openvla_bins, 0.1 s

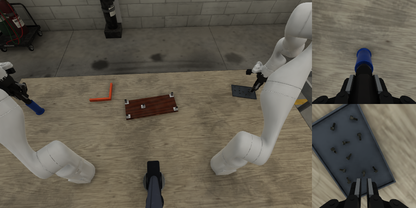R 618 -96 980, 0 54 84, 61 -66 43, 8. L -703 -44 805, 0 55 84, 98 -17 11, 28. Camera 813, 0 -55 -84

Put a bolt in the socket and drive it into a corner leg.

128 130 130 128 128 128 27 128 128 128 128 128 128 0
